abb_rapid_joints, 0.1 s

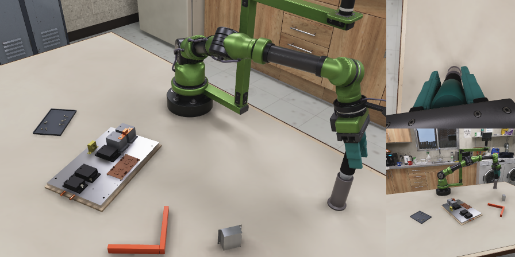R joints -64 61 60 47 -73 83 154, 34 641 168, -9 34 -94, 97 26 0, 38. Camera 781 890 757, -54 -60 -59, -74 67 0
MoveAbsJ [-63.5,61.5,60.4,47.0,-72.8,83.2,154.0], vmax, fine, tool0;
g_MoveTo 38.5;

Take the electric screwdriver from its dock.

MoveAbsJ [-63.6,61.4,60.3,46.8,-72.7,83.3,153.8], vmax, fine, tool0;
g_MoveTo 1.4;
